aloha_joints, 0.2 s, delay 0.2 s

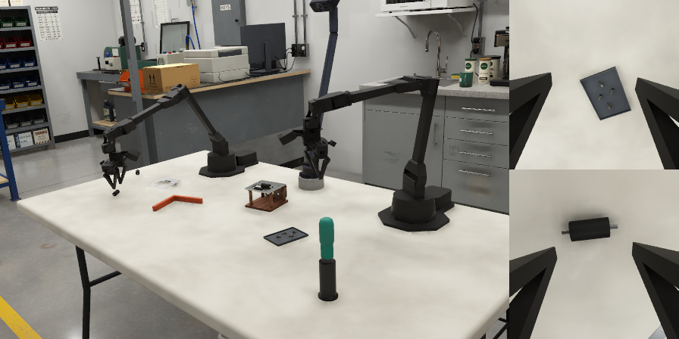R joints -11 30 81 -2 71 44, 527 -566 47, -3 -3 -100, -81 -58 4, 56. L joints 37 -9 108 0 81 0, 307 285 185, 0 0 -100, 60 80 0, 62. Camera 1430 1217 632, -65 -70 -28, -72 69 -6
[0.641, -0.158, 1.879, 0.001, 1.418, -0.005, 0.94, -0.189, 0.527, 1.409, -0.035, 1.234, 0.768, 0.85]

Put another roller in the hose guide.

[0.641, -0.159, 1.879, 0.001, 1.418, -0.005, 0.94, -0.202, 0.510, 1.448, 0.002, 1.180, 0.702, 0.85]
